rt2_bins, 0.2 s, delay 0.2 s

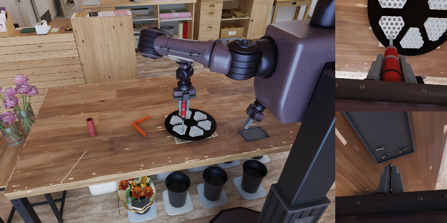R 389 -63 825, 0 36 -93, -98 17 6, 2. L 439 293 962, 0 0 -100, 0 -100 0, 29. Base. Camera -520 563 1644, 80 -16 -58, -20 -98 -1

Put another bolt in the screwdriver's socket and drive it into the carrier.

0 132 131 132 143 98 176 255 128 128 127 128 128 128 254 128 128 128
